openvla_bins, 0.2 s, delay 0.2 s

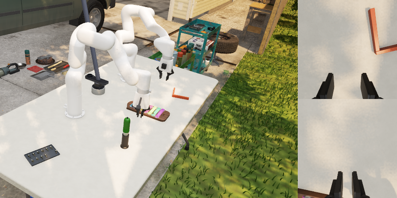R -55 91 1721, -12 90 42, -97 -19 12, 15. L 117 -173 2073, -12 86 49, 90 31 -31, 45. Camera 1010, 12 -86 -49

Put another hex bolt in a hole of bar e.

101 138 103 129 112 119 43 128 128 128 128 128 128 128
